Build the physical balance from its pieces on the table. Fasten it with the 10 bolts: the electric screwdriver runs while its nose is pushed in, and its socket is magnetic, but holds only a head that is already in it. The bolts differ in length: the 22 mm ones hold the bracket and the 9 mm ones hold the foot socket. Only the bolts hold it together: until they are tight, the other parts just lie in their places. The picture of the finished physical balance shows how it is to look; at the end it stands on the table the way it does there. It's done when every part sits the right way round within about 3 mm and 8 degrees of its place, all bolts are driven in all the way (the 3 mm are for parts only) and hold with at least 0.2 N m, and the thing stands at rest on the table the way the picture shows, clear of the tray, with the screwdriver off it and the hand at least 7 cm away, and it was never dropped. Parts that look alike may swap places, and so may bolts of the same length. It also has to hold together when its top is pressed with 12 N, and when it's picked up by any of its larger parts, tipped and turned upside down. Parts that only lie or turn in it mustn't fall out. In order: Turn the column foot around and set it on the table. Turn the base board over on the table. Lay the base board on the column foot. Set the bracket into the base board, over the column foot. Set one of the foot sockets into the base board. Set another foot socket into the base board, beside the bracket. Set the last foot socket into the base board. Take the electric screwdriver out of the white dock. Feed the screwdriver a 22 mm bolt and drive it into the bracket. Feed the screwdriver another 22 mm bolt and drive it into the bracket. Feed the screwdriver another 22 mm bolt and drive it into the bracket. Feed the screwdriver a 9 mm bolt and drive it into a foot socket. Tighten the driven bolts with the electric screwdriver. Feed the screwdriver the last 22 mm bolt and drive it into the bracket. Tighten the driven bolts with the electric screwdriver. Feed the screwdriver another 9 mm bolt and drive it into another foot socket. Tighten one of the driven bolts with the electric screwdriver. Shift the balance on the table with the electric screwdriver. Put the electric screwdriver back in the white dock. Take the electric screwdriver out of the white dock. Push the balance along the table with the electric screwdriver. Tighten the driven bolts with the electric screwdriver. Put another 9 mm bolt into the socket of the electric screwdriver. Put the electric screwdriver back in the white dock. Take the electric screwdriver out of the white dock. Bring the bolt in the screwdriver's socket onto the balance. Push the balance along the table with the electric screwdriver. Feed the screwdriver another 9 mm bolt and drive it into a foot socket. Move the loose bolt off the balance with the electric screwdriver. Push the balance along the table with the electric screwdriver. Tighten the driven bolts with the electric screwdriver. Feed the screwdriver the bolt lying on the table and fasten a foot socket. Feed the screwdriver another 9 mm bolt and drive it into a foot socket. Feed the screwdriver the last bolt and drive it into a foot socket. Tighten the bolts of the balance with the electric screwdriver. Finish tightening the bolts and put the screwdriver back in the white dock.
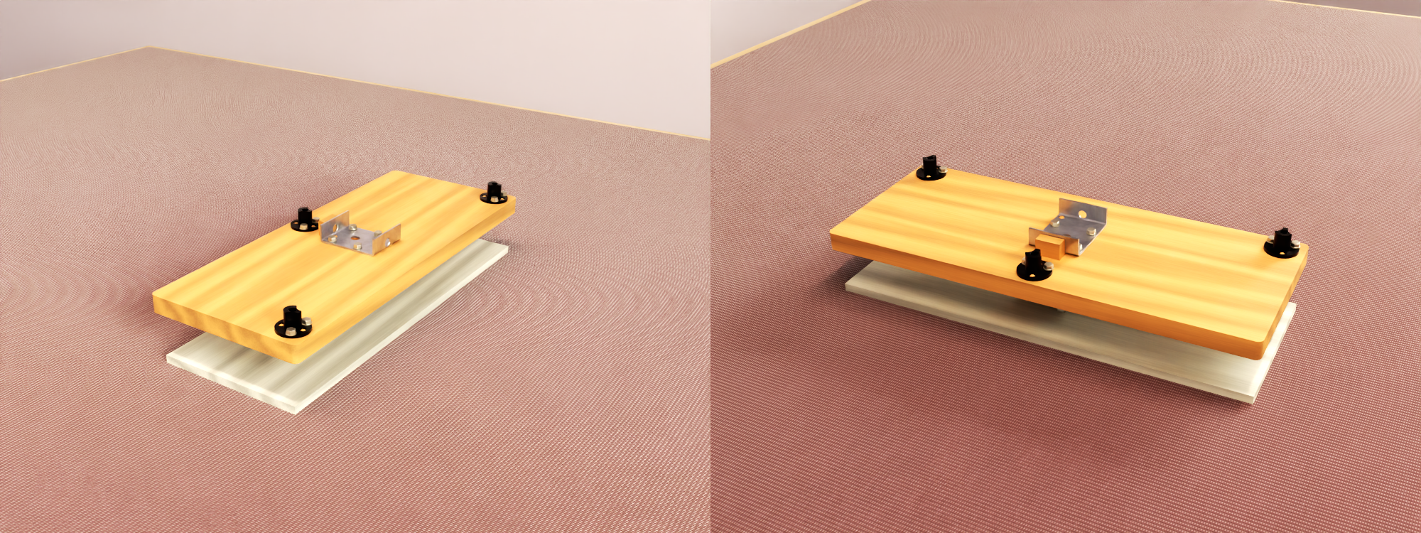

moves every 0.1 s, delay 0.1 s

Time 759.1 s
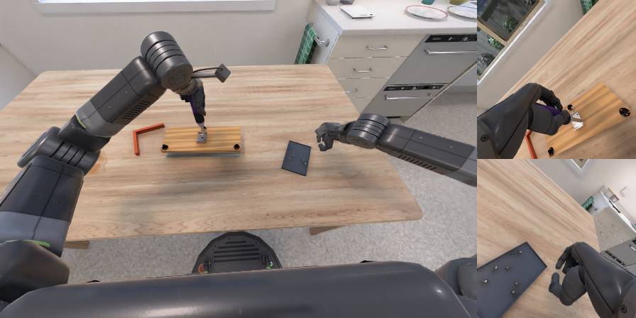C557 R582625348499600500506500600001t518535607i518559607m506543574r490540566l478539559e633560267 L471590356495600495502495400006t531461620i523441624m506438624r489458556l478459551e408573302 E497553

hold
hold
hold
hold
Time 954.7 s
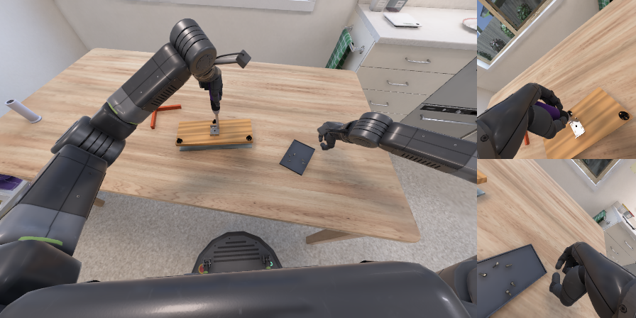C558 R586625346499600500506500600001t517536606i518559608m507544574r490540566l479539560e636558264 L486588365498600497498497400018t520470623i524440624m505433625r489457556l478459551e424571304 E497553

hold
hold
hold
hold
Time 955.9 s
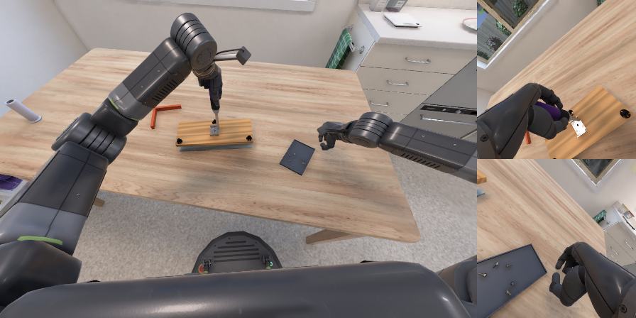C558 R586625346499600500506500600001t517536606i518559608m507544574r490540566l479539560e636558264 L485588366496600493497493400024t522472624i525436625m505431625r490457556l478459551e425570305 E497553

L499500499t499503499i499498499m500499499
L499501499t499502499i500498499m500501500
L499502499i500499499
Lt499500500i501500500
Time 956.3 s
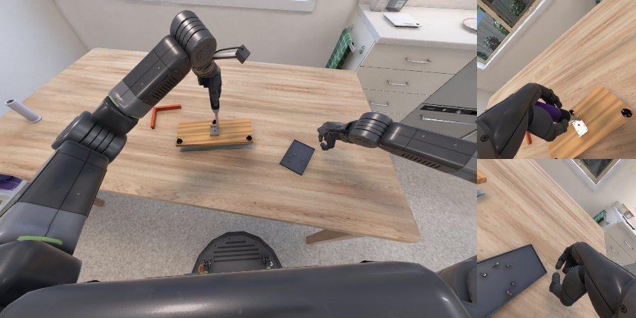C558 R583622350499600500506500600001t517536606i518559608m507544574r490540566l479539560e634554269 L482585371495600492497492400029t521476623i524434624m505430625r490457556l478459551e423566308 E497553

hold
hold
Li500501500
Lt499499500
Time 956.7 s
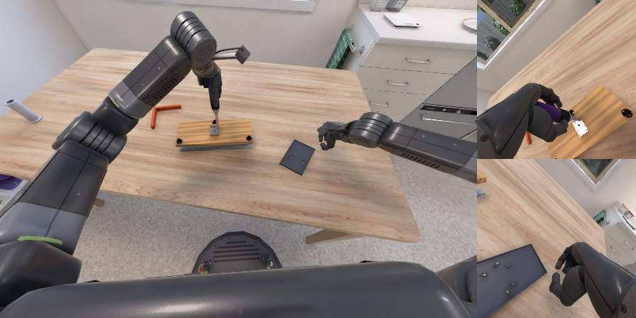C558 R586625346499600500506500600001t517536606i518559608m507544574r490540566l479539560e636558264 L485588367495600492496492400029t520476623i525434624m505430625r490457556l478459551e426569305 E497553

hold
hold
Lt500499501
hold
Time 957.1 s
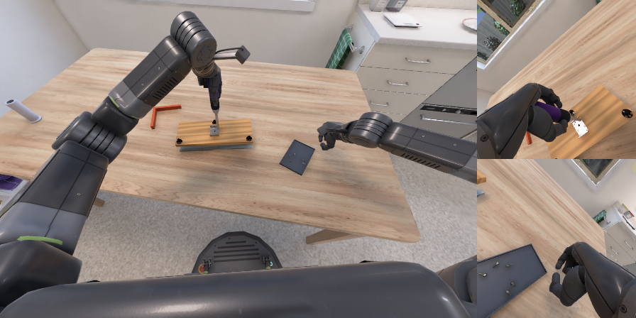C558 R586625346499600500506500600001t517536606i518559608m507544574r490540566l479539560e636558264 L485588367495600492496492400028t520476623i525435624m505430625r490457556l478459551e426569305 E497553

Lt499500501i499496501m501499500r500501502l500501502
Lt495501501i499495501r500502507l501502506
Lt494502501i499498501m501500500r500503510l501502508
Lt496501500i500504500m500505500
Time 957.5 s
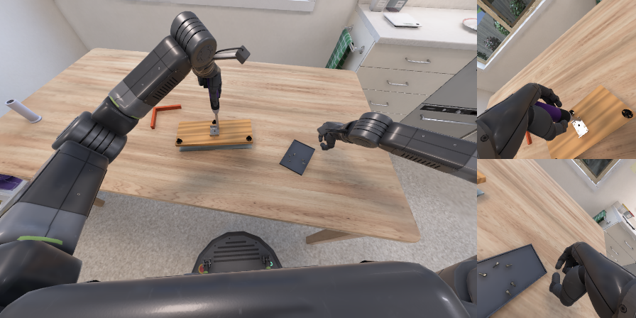C558 R586625346499600500506500600001t517536606i518559608m507544574r490540566l479539560e636558264 L485588367495600492496492400032t517477624i524431625m506430625r490459560l478460555e426569305 E497553

L499500498t499500500
Li500505500m500505500
Li500504500m500500499
Li500505500m500500499
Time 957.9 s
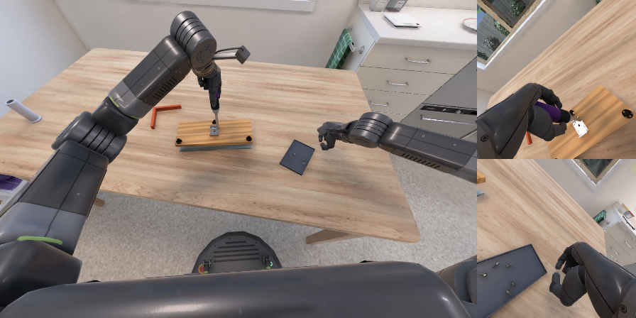C558 R586625346499600500506500600001t517536606i518559608m507544574r490540566l479539560e636558264 L485588367495600492496492400029t515478625i524435625m506433626r490460566l479461559e425569305 E497553

L500501498t501492499i500502499m500504499r500499500
Lt501482496i499506498m500509498r500499498l500500498
Lt502475493i498511496m499513496r501500497l501500497
Lt502477493i498512496m499513495r500500497
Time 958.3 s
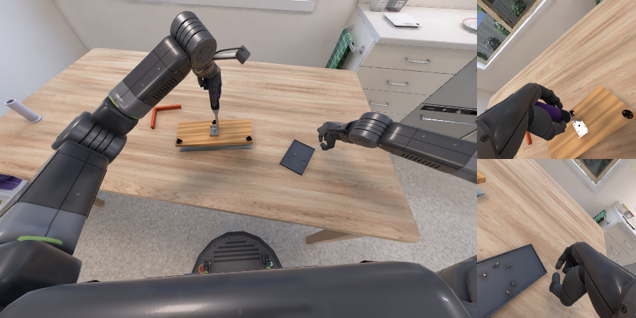C558 R583622350499600500506500600001t517536606i518559608m507544574r490540566l479539560e634554269 L482585371495600493497492400024t515475624i524437625m507434625r490460565l479461559e423566308 E497553

Lr500500497l501499497
Lr500500497
Lt501478493r500500497l500500498e512518498
L497501499500500499500r500500497l500500498
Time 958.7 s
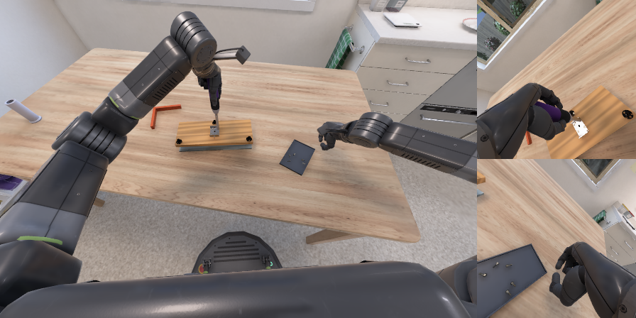C558 R586625346499600500506500600001t517536606i518559608m507544574r490540566l479539560e636558264 L485588367495600493496492400022t516474624i524438625m506435625r490460562l479460555e425569305 E497553

L494501498500500497500l500500498
L490499498500500495500r500499497l500499498
L487500498500500492500l500499498
L484501498500500490500t500478493r500499497
